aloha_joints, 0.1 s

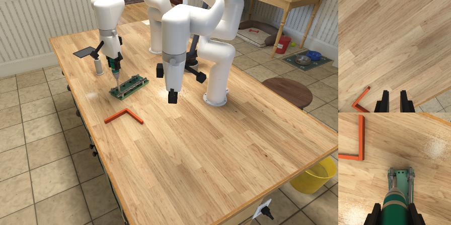R joints 22 28 26 86 -11 70 29, 499 71 210, -2 0 -100, 34 -94 -1, 37. L joints -32 -15 6 125 2 69 118, 423 499 270, 0 -1 -100, 57 82 0, 15. Camera 769 1074 771, -38 -65 -66, -87 50 0
[-0.555, -0.259, 0.106, 2.189, 0.032, 1.209, 2.066, 0.17, 0.389, 0.482, 0.448, 1.494, -0.199, 1.220, 0.510, 0.41]

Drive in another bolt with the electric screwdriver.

[-0.555, -0.259, 0.106, 2.189, 0.032, 1.209, 2.066, 0.17, 0.390, 0.478, 0.446, 1.499, -0.204, 1.215, 0.513, 0.00]
